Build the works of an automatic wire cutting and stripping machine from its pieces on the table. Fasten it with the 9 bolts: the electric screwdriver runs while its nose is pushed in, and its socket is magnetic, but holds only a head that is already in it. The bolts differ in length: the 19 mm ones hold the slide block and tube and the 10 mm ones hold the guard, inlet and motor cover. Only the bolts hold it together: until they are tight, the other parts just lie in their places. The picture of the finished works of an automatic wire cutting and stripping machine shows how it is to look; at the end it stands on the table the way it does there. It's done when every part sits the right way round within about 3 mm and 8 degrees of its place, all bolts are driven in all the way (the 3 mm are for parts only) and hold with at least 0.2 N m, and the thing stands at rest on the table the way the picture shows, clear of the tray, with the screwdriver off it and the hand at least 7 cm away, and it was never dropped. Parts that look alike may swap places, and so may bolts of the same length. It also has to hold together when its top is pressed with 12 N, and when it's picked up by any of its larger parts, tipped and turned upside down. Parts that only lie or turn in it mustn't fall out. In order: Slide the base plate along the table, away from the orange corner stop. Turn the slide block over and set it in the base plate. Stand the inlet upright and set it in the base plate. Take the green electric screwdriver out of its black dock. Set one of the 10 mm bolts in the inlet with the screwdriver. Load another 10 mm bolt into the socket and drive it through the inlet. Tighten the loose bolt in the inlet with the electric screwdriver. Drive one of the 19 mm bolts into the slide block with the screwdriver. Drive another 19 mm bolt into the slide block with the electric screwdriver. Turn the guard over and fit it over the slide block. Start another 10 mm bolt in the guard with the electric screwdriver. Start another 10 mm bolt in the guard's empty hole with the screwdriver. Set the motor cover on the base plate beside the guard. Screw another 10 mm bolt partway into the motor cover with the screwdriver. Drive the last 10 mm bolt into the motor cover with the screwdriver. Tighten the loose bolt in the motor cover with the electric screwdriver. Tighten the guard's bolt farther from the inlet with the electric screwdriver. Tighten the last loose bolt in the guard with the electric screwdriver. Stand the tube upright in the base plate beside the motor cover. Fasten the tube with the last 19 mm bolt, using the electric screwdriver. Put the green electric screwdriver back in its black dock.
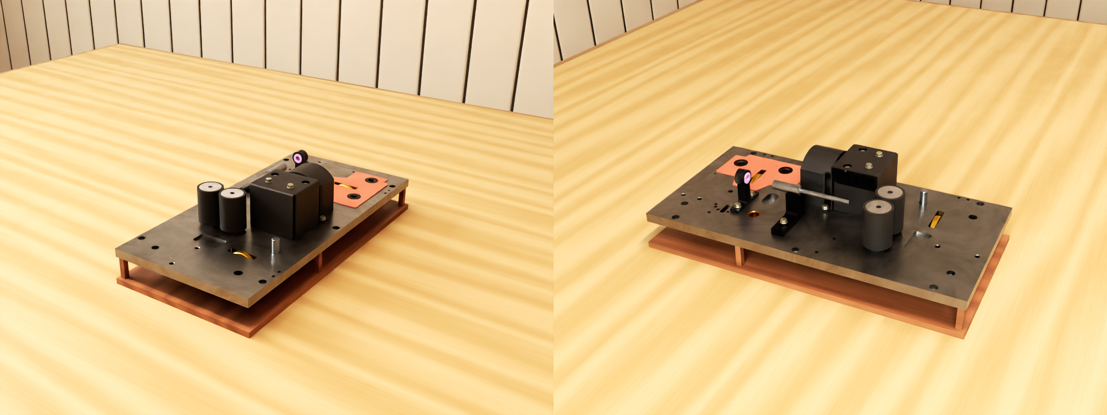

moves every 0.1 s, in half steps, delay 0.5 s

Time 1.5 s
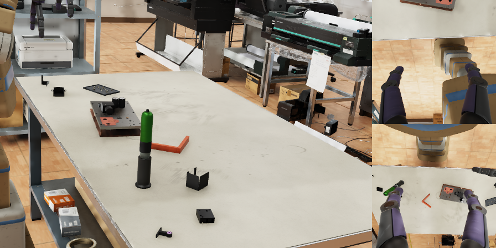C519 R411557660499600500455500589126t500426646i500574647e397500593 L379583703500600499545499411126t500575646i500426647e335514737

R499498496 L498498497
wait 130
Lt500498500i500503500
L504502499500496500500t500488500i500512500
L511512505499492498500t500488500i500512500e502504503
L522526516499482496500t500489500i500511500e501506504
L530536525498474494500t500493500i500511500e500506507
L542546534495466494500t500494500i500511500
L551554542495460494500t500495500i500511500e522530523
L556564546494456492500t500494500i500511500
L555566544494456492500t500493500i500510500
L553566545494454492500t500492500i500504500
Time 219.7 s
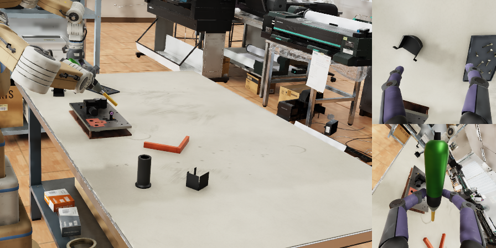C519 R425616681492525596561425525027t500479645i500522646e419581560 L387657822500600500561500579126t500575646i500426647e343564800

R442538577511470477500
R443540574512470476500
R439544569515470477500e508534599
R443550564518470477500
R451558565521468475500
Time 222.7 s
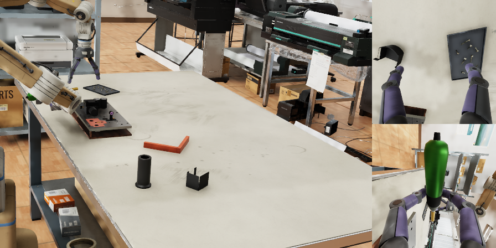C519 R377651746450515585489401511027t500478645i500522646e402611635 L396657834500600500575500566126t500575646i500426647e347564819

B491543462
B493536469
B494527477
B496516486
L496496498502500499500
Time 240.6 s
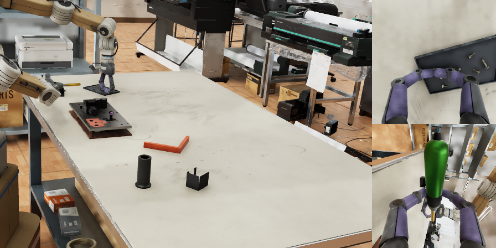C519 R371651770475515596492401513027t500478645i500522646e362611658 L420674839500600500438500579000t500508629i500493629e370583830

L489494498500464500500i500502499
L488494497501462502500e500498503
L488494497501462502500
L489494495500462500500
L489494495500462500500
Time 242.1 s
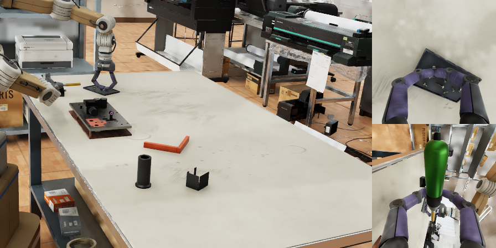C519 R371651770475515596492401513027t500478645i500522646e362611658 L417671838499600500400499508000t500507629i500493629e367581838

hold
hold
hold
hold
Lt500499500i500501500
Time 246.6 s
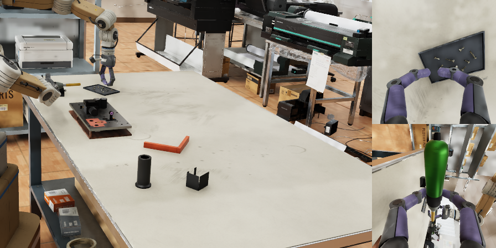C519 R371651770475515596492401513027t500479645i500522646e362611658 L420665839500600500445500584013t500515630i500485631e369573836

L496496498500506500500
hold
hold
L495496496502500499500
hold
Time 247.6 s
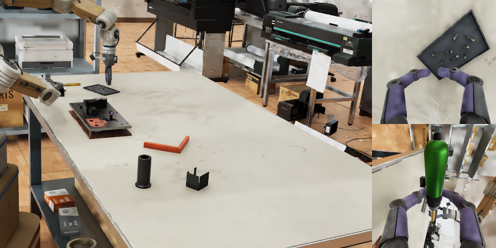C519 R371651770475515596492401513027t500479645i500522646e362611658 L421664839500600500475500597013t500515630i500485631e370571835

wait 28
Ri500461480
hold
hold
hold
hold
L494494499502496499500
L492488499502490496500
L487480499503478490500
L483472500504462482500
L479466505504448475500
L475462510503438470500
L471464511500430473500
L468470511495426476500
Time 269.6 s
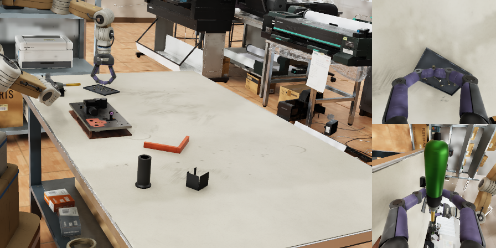C519 R371651770475515596492401513027t500479645i500522646e362611658 L416662837500600500400501509000t500507629i500493630e365574844

L481458420501546502500i500506497
L481476413501552502500
L480498411498556501500e516490454
L478518409498558501500
L478540419500556500500
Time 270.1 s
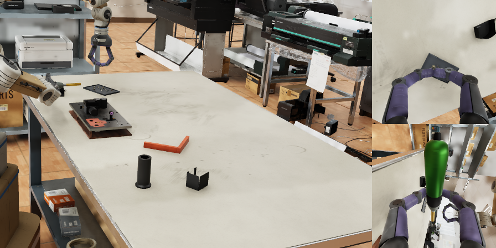C519 R371651770475515596492401513027t500479645i500522646e362611658 L414639827501600500402500517000t500506629i500493630e364553843

L481554427500552500500
L485562442500544500500
L487562455500536500500
L489548471500526500500
L490530483497518500500
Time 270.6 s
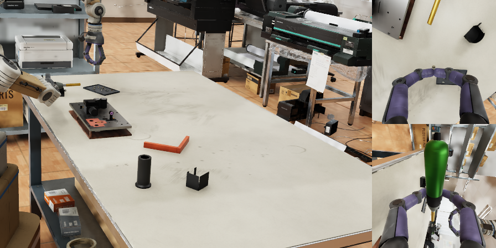C519 R371651770475515596492401513027t500479645i500522646e362611658 L410636806500600501419499559000t500507630i500494630e367548834

L494512492
L496502498
L497498500500500500500
hold
hold
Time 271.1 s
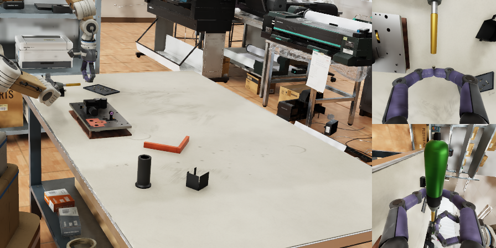C519 R371651770475515596492401513027t500479645i500522646e362611658 L407651792499600502447498584000t500506629i500494630e372556825

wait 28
Li500505496
hold
hold
Lt500498499i500504497
hold
hold
hold
hold
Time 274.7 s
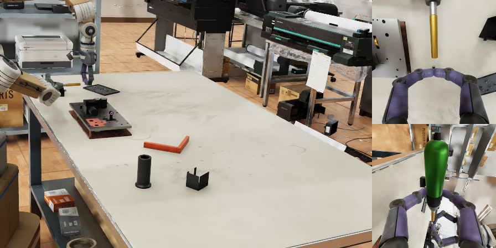C519 R371651770475515596492401513027t500479645i500522646e362611658 L406653791500600501450499586000t500506629i500494630e372557825

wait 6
L489496498
L479494495
L479494495
L485494496
L489496495
L492496496
L493498498
L493496498i500505497
hold
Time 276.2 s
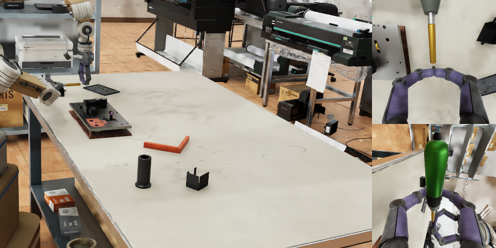C519 R371651770475515596492401513027t500479645i500522646e362611658 L403652790500600501450499586000t500506629i500494630e372557826

hold
hold
hold
hold
hold
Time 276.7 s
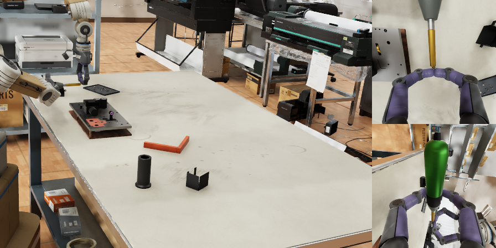C519 R371651770475515596492401513027t500479645i500522646e362611658 L402652789500600501450499586000t500506629i500494630e371556826

L497498500
L499500498
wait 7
L496498498
hold
hold
hold
hold
hold
hold
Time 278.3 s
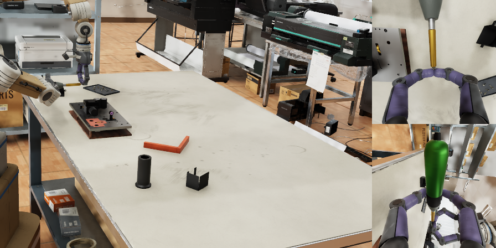C519 R371651770475515596492401513027t500479645i500522646e362611658 L402652789500600501450499586000t500506629i500494630e372557826

hold
L496498498
L492496496
R497496500496500498500 L491496494
R497494500483500490500
R498492501473500483500 Li500505496
R500490500466500480500
R500490500465500479500
R497490500463500477500
R497490502465500479500
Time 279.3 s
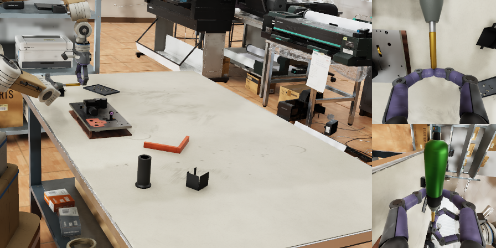C519 R371651770475517595491402516027t500479645i500522646e362611658 L401652788500600501450499586000t500507630i500494630e372557826

R497490502464500482500
R497492502464500482500
R497492502463500480500e523434555 Li500506496
R497492502465500479500
R497492502465500479500
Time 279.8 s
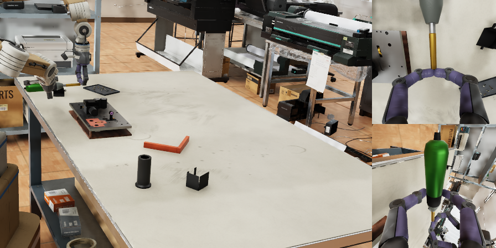C519 R371651770482549585473414544027t500479645i500522646e369599658 L401652788500600501450499586000t500507629i500493630e372557826

R496492501469500481500
R497492500480500490500 L496498498
hold
L496498498
R499496498
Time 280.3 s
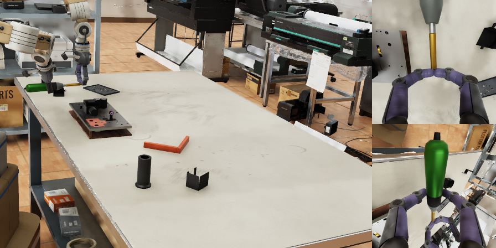C519 R371651770493576565460438568027t500479645i500522646e375583670 L401652788500600501450499586000t500507629i500493630e372557826

hold
hold
hold
hold
hold
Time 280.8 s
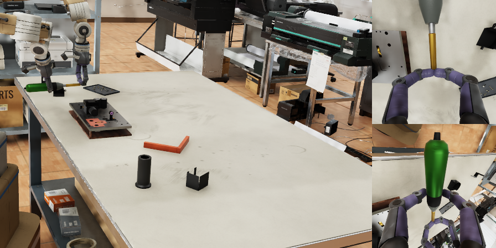C519 R371651770498583556456449574027t500479645i500522646e376577679 L401653788500600501450499586000t500507630i500493630e372557826

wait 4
R499494498 Lt500499500i500504498
Lt500499500i500501500
Lt500502500i500498500
Lt500504500i500496500
Lt500509500i500492500
Lt500509501
Lt500508500
Lt500502500
Lt500499500
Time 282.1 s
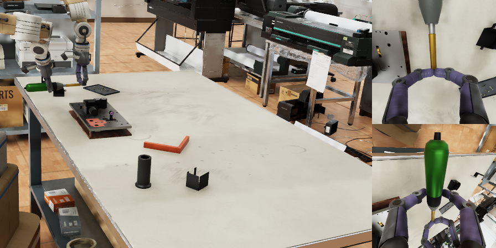C519 R371651770498583556456449574027t500479645i500522646e376577679 L401653789500600501450499586000t500507630i500493631e372557826

hold
L499496498
L501496502
R495496496 L508496504
R490498493 L513498508
R486498491 L517498510
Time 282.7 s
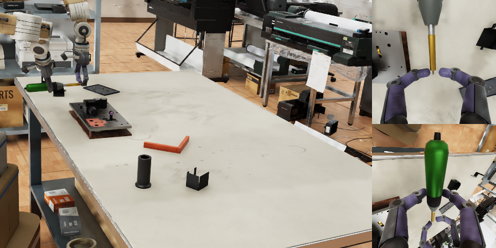C519 R371651770498583556457449574027t500479645i500522646e376577679 L401653788500600501450499586015t500517630i500485631e372557826

R482496486 L519498513
R483494487 L515496511
hold
L500496500
hold
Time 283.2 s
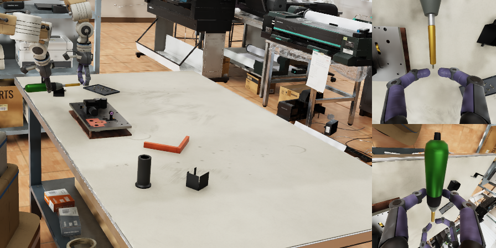C519 R370651769498583556457449574027t500479645i500522646e376577678 L403653790500600501450499586014t500516630i500485631e372557826

hold
hold
hold
hold
hold
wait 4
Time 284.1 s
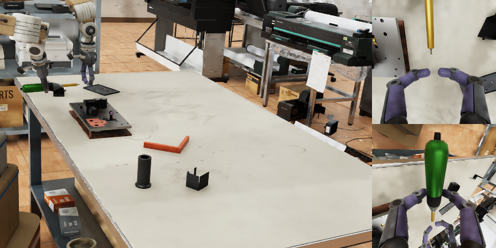C519 R368651768498583556456449574027t500479645i500522646e376577677 L406652792500600501450499586014t500516630i500485631e372557826

hold
hold
hold
hold
hold
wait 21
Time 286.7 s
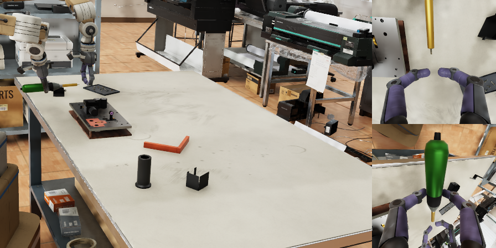C519 R368651768498583556456449574027t500479645i500522646e376577677 L406652792500600501450499586014t500516630i500485631e372557826

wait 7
Rt500528487
hold
hold
Lt500501500i500499500
R496488495500502500500 L500496493498496497500t500512501i500487500
R495478489502506503500 L503494483492488493500t500517501i500483500
R495462479505512506500 L508492467483474487500
R495446469508520511500e505478452 L513488451475458483500
R499428461513528518500 L516484437465444479500
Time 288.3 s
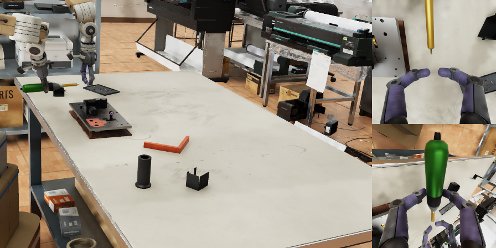C519 R368651768498583556456449574027t500479645i500522646e376577677 L406652792500600501450499586014t500516630i500485631e372557826

R506416451517532523500 L517480428455436476500
R515416442517536527500 L519480421446432477500t500499499
R521424440518538529500 L523480416440432482500e487552537
R528432437520540530500 L525482412433436487500
R536438434519540533500 L524482411429440490500
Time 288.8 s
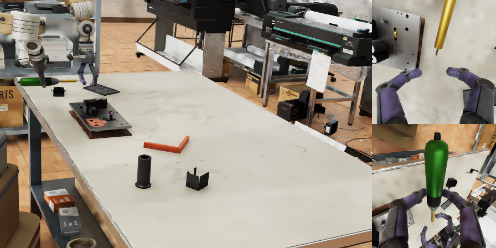C519 R367643764499580559468444576027t500479645i500522646e376574671 L409651784511599489432515572047t500532631i500469631e371559830

R540450433519540533500 L521484413425446493500e483588515
R546458434521540532500e458506412 L521484413422450495500
R553466437521540532500 L521484410418454500500e476610488
R559470442521540532500 L523484413415460503500
R562474450522540531500 L526482424418468503500e470602455
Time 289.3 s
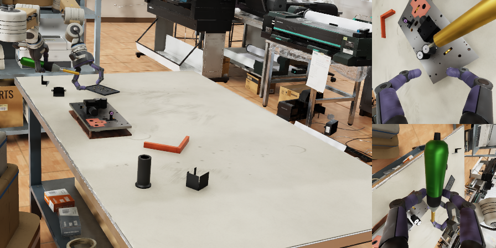C519 R373623749503570571509429570027t500479645i500522646e374570648 L416647762541581458413548507047t500532630i500468631e368571840

R562484452524540532500 L522490435425476503500
R565482457522540531500 L518486447441482501500
R565486460522540531500 L511490465458488501500
R564490466524542530500 L503492480474494499500
R560496471526540528500 L500496493
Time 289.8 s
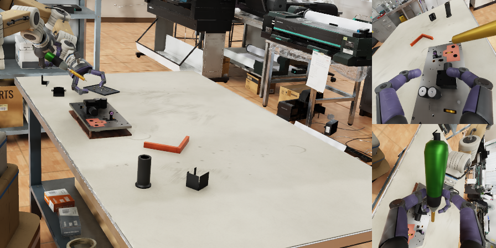C519 R387614734512559580551427546027t500479645i500522646e363571626 L423642739563544436423528443047t500532630i500468631e363595838

R561500475526540528500
R560502481527540527500
R560504484528542524500
R557508483528542524500
R554508485530540525500
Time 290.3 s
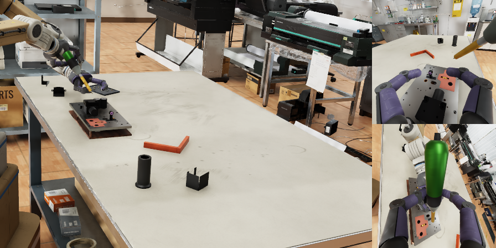C519 R404611723527547584580441508027t500479645i500522646e356577618 L428639728570519432430500428047t500532630i500468631e358611828

R552506489532538524500
R548508495533536521500
R544512500531536519500e504536519
R533518501526530516500
R524520502521524512500 L497496502
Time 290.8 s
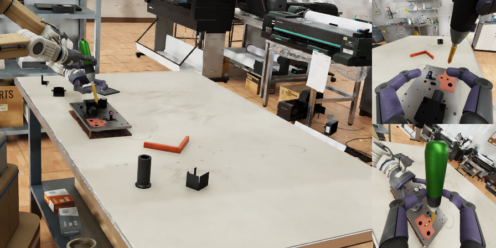C519 R421613718547536581587465465027t500479645i500522646e353584617 L428639728571519432430500428047t500532630i500468631e358612827

R514518502515516507500
R505514504507508502500
R500506503
hold
hold
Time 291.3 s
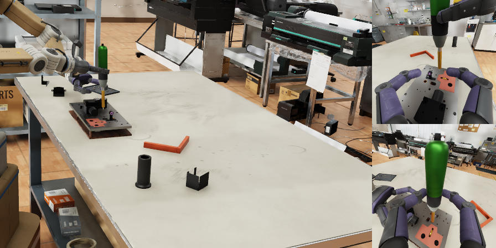C519 R433617716564525573576494435027t500479645i500522646e353594621 L428639728571519432430500428047t500532630i500468631e358612827

R497496502
hold
hold
hold
hold
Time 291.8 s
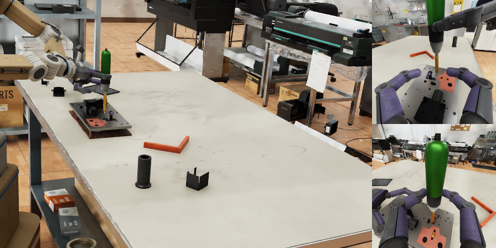C519 R435620716567523570572499431027t500479645i500522646e352598623 L427639728571519432430500428047t500532630i500468631e358612827

hold
hold
hold
hold
hold
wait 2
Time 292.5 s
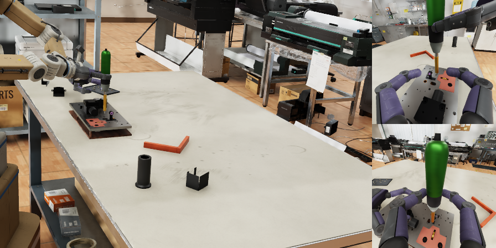C519 R435620716567523570573498431027t500479645i500522646e352598623 L427639728571519432430500428047t500532630i500468631e358612827

hold
hold
hold
hold
hold
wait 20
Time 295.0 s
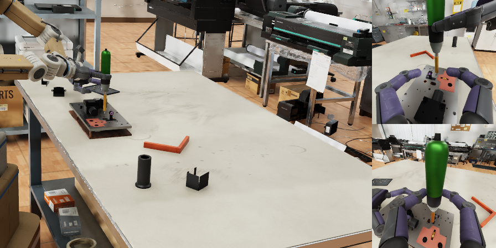C519 R435620716567523570573498431027t500479645i500522646e352598623 L427639728571519432430500428047t500532630i500468631e358612827

R497496502
R500498503
R500502503502500499500
R504510502
R506516501502502499500
R504516502500502497500
R502514503500500497500
R501508504
R501504504502500499500
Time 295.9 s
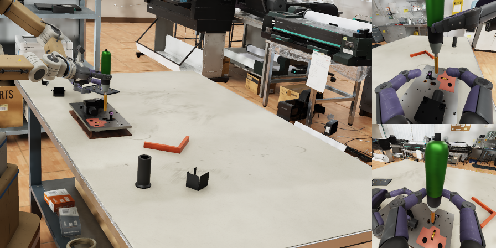C519 R435621717567523570573499431027t500479645i500522646e353598623 L427639728571519432430500428047t500532630i500468631e358612827

R500498503
hold
hold
hold
hold
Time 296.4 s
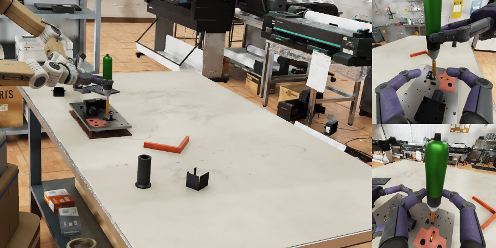C519 R437626717568521570572498431027t500479645i500522646e352601625 L427639728571519432430500428047t500532630i500468631e358612827

hold
hold
hold
hold
hold
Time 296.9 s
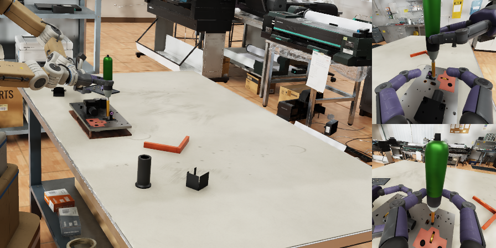C519 R437626717568521570572498431027t500479645i500522646e352602626 L427639728571519432430500428047t500532630i500468631e358612827

hold
hold
hold
hold
hold
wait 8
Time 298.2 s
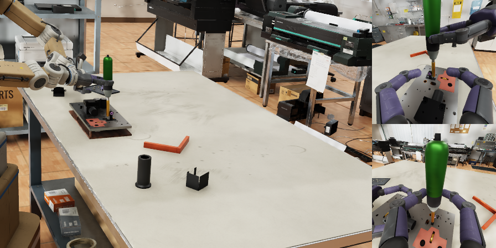C519 R437626717568521570572498431027t500479645i500522646e352602626 L427639728571519432430500428047t500532630i500468631e358612827

hold
hold
hold
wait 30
R498498501
hold
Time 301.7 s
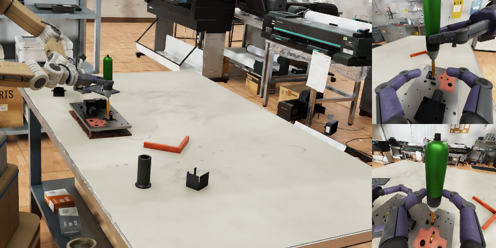C519 R437626717568521570572498431027t500479645i500522646e352602626 L427639728571519432430500428047t500532630i500468631e358612827

R498498501
R498498501
hold
R498498501
R498498501
R498498501
R498498501
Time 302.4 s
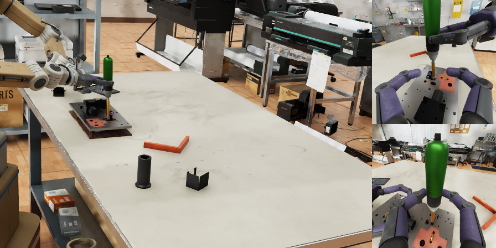C519 R437626717568521570572498431027t500479645i500522646e352602626 L427639728571519432430500428047t500532630i500468631e358612827

hold
R497498502
R497500502
R498496501
R498492501
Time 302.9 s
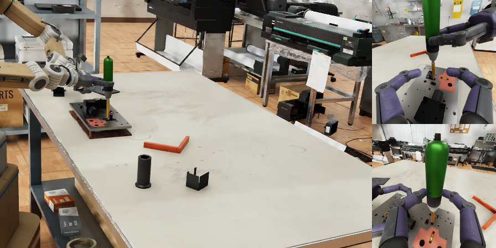C519 R438627717568521570572498431027t500479645i500522646e352602626 L427639728571519432430500428047t500532630i500468631e358612827

hold
Ri500460479
hold
hold
hold
hold
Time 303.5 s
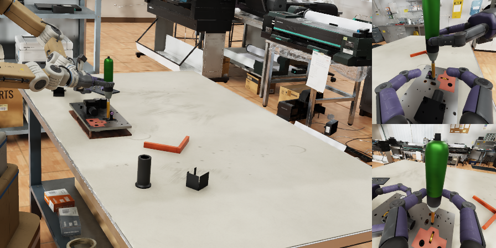C519 R438627717568521570572498431027t500479645i500522646e352602626 L428639728571519432430500428047t500532630i500468631e358612827

hold
hold
R496492501
R496490501
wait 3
R497498502
R497500502
hold
R497498500
R496500501
hold
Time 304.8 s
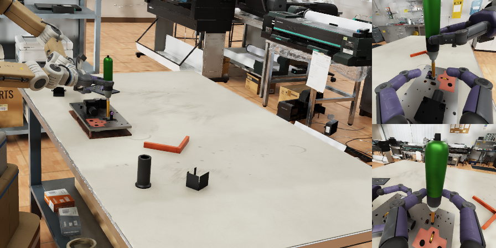C519 R438626717568521570572498431027t500479645i500522646e352602626 L427639728571519432430500428047t500532630i500468631e358612827

R498496501
hold
hold
hold
hold
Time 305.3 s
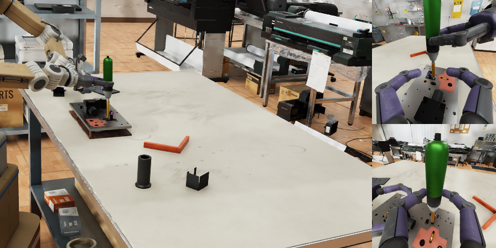C519 R437627717568520570572498431027t500479645i500522646e352603626 L427639728571519432430500428047t500532630i500468631e358612827

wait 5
R497494502
hold
hold
hold
hold
R500498503
hold
R498500501
R497496502
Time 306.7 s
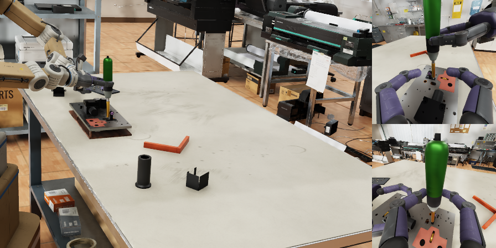C519 R437627717568521570572498431027t500479645i500522646e352602626 L427639728571519432430500428047t500532630i500468631e358612827

hold
R498496501
hold
hold
hold
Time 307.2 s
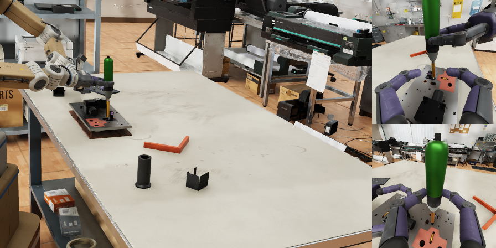C519 R438627717568520570572498431027t500479645i500522646e352603626 L427639728571519432430500428047t500532630i500468631e358612827

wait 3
R497494502
hold
hold
R498492504
hold
hold
R498496501
R498498501
hold
